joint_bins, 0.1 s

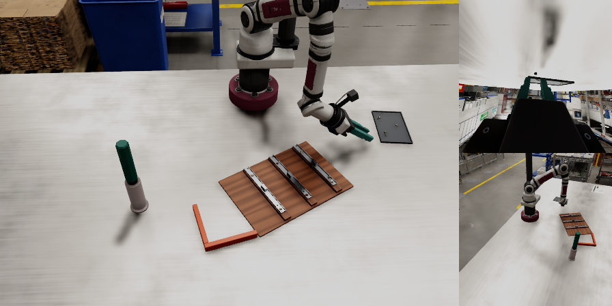R joints -26 54 125 91 64 -16, 238 328 786, -10 81 -57, -99 -12 1, 21. Camera 1082 -115 1591, -70 2 -72, 3 100 0

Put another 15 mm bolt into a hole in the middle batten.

129 131 127 128 129 126 68
